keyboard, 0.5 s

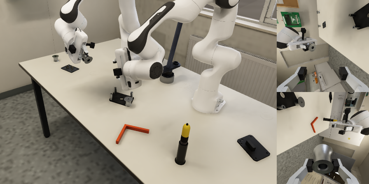R -270 529 1202, 62 41 -67, 35 -91 -23, 38. L -83 533 1056, -62 36 69, 22 93 -29, 68. Camera 818, 2 53 85, 100 -4 0

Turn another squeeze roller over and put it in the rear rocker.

R> d50 r38 s54 k10 e1 l15 x10 L> a41 r43 i14 j10
